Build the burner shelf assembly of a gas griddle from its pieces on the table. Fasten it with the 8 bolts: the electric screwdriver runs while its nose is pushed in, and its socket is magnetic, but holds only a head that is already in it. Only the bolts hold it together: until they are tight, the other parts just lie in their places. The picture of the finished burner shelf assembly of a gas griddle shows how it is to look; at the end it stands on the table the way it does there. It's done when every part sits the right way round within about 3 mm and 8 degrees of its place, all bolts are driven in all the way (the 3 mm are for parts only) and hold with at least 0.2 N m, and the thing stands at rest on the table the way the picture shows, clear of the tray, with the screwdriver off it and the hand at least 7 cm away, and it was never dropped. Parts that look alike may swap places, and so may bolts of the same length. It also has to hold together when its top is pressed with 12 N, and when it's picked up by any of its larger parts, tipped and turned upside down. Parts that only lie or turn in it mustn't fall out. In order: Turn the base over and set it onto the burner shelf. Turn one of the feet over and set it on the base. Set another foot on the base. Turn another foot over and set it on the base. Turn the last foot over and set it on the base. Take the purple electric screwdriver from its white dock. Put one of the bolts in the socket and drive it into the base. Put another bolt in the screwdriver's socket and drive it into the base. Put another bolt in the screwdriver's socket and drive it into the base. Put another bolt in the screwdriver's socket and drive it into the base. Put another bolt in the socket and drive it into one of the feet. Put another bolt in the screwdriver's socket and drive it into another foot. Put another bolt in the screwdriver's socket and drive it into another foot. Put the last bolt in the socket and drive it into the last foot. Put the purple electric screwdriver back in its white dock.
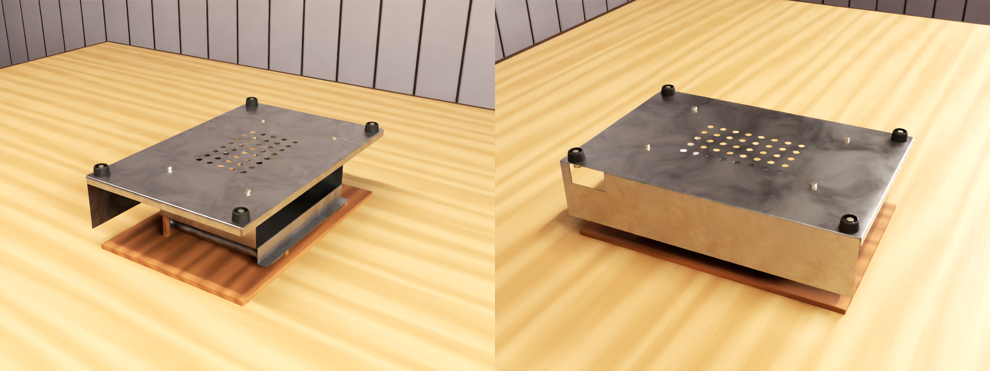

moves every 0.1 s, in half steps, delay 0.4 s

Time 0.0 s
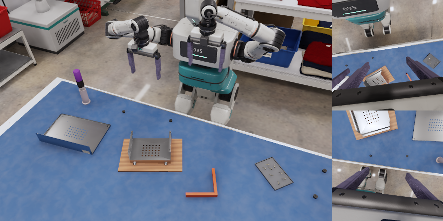C545 R464716529500600500409500541128e423682582 L534694511500600499591500459128e601661510

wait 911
R500498500 L500498500
R500488500e500488500 L500488500e500488500
R500472500e500472500 L500472500e500472500
R500458500e500458500 L500458500e501458499
R500450500e500448500 L500450500e501448499
R500444500e499440501 L500444500e501440499
R500438500e497436500 L500438500e501434496
R501438501e494436497 L500438500e503432492
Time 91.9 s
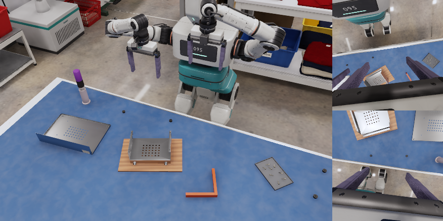C545 R464713529500600500409500541128e423679582 L534690511500600499591500459128e600658510

R500444500e493440496 L500444500e504434487
R500452500e490446496 L500452500e506438483
R500464500e489456494 L500462500e506448480
R500478500e487470493 L500476500e506462480
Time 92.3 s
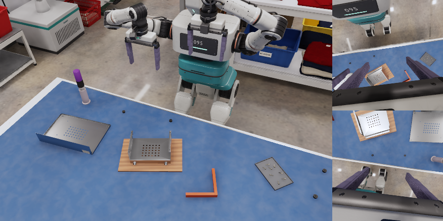C545 R464700529500600500409500541128e424667583 L534678511499600499591500459128e600646511

Le506478483
R500498500
R500500500
hold
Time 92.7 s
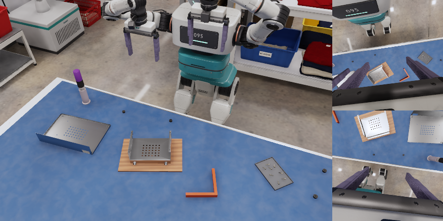C545 R464689529500600500409500541128e424656583 L534667511500600499591500459128e600636512

hold
hold
hold
hold
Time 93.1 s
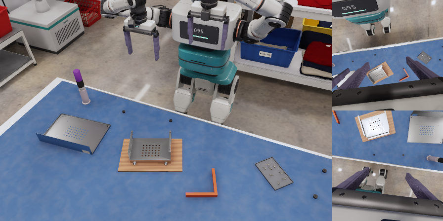C545 R464688529500600500409500541128e423654583 L534666511500600499591500459128e601633510

hold
B501500503
R506498494500498500500 L506500500500498500500 B503500512
R514500483500494500500 L517500497500494500500 B506500526
R526500472500490500500 L531500495500490500500 B510500541
R531500469500490500500 L538500496500490500500e537500509 B513501553
R531500472500490500500 L535500499500490500500 B516501561
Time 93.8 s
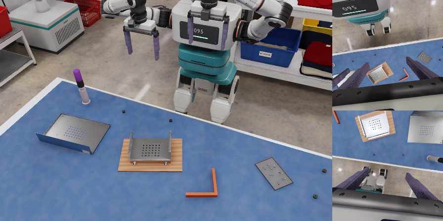C545 R464688529500600500409500541128e423654582 L534666511500600499591500459128e601633510

R530500479500490500500 L531500503500490500500 B517501567
R523500486500492500500 L523500503500492500500e523498511 B517501571
R517500492 L514498503500496500500 B517501571
L506498503 B517501567
